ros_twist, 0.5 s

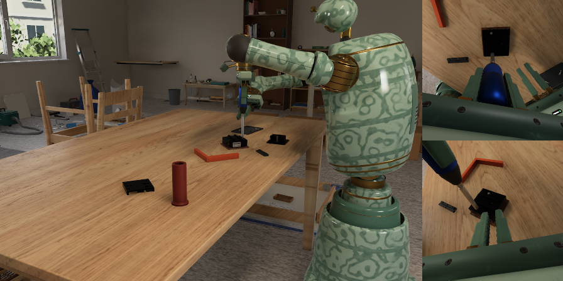R 534 -11 110, 9 80 -59, 99 -11 -1, 12. L 496 65 194, 0 1 -100, 50 -86 0, 34. Base. Camera -92 1522 427, 44 -87 -25, -89 -45 0

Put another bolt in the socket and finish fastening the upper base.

right_twist: {linear: {x: 0.000, y: 0.000, z: 0.000}, angular: {x: 0.00, y: 0.00, z: 0.00}}
right_gripper: {position: 0.012}
left_twist: {linear: {x: 0.002, y: 0.004, z: -0.005}, angular: {x: 0.00, y: 0.00, z: 0.00}}
left_gripper: {position: 0.000}
cmd_vel: {linear: {x: 0.000, y: 0.000}, angular: {z: 0.000}}
